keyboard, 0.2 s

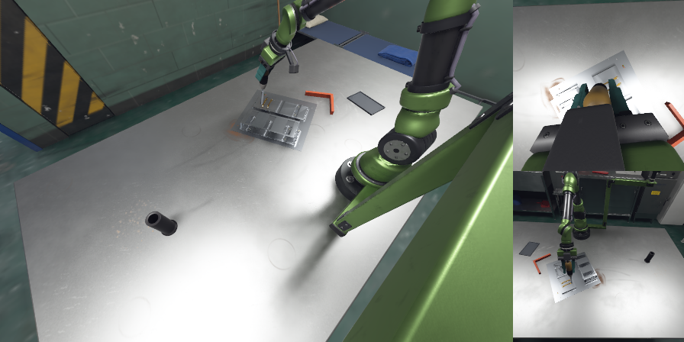R 26 365 666, -35 87 35, 64 -5 77, 37. Camera 531, 0 85 52, 100 0 0

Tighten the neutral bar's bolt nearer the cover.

> d10 f3 s18 i7 q1 j3 x10
